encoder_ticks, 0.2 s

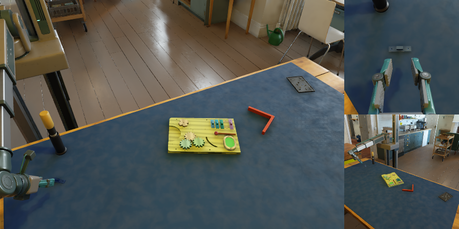R joints 5 77 141 139 18 -110 31, 656 10 80, -49 34 -80, 57 82 0, 36. Torso joints 693. Base. Camera 1319 191 872, -66 33 -67, 45 90 0
2109,2929,141,139,2255,800,2400,36,693,0,0,2048

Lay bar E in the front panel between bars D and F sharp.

2108,2926,139,138,2255,803,2400,36,693,0,0,2048
